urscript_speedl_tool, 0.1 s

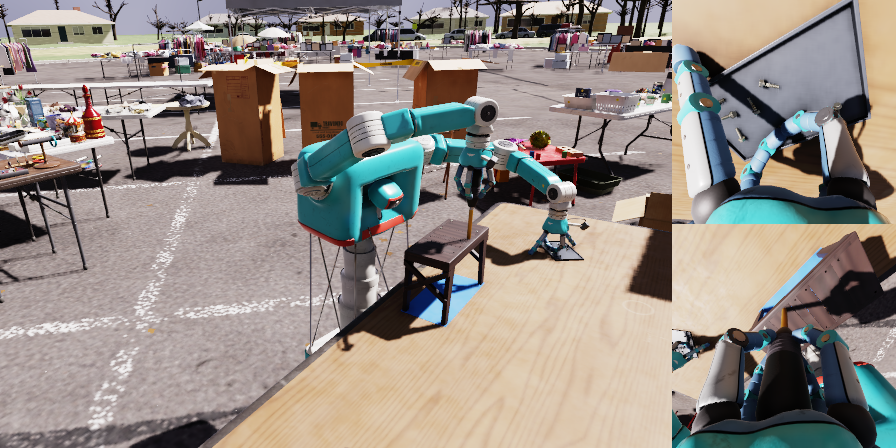R 355 401 1177, 0 100 0, -82 0 58, 28, tips 0 -20 122, 20 0 123, 0 21 122, -20 0 122. L 740 722 1476, 0 100 -1, 33 -1 -95, 0, tips 0 6 109, 95 0 110, 0 -6 109, -92 0 112. Base. Camera 722, -1 38 93, 100 2 0

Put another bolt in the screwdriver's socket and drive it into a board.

speedl(in_tool([0.000, 0.000, 0.000, 0.00, 0.00, 0.00]), a=5) # right
rq_move(230) # right
set_thumb([0.000, 0.000, 0.000]) # right
set_index([0.000, 0.000, 0.000]) # right
set_middle([0.000, 0.000, 0.000]) # right
set_ring([0.000, 0.000, 0.000]) # right
speedl(in_tool([0.000, 0.002, -0.010, 0.00, 0.00, 0.00]), a=5) # left
rq_move(255) # left
set_thumb([0.000, 0.000, 0.000]) # left
set_index([-0.013, 0.000, 0.003]) # left
set_middle([0.000, 0.000, 0.000]) # left
set_ring([0.000, 0.000, 0.000]) # left
set_base([0.000, 0.000, 0.00])
